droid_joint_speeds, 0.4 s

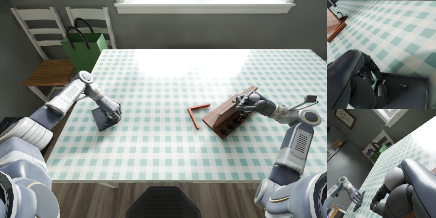R joints 65 31 -29 74 105 -98 8, 450 -290 182, -15 99 -5, 99 15 2, 0, tips 16 21 124, 21 27 114, 6 40 75, -10 38 74, -22 37 72. L joints 40 65 -78 44 102 -101 -103, 478 255 1, -19 -3 -98, 35 93 -9, 2, tips 17 -34 106, 18 -60 108, 6 -43 74, -9 -40 65, -22 -39 59. Torso joints 505. Base. Head 0 53. Camera 107 -1 598, 60 0 -80, 0 -100 0

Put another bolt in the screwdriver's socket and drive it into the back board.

[-0.01, 0.00, 0.00, -0.06, -0.01, -0.01, -0.06, 1.00, 0.000, 0.000, 0.000, 0.000, 0.000, 0.000, 0.000, 0.000, 0.000, 0.000, 0.000, 0.000, 0.000, 0.000, 0.000, -0.01, 0.00, 0.00, -0.01, 0.00, 0.00, 0.00, 0.95, 0.000, 0.000, 0.000, 0.000, 0.000, 0.000, 0.000, 0.000, 0.000, 0.000, 0.000, 0.000, 0.000, 0.000, 0.000, 0.000, 0.000, 0.000, 0.000, 0.00, 0.00]
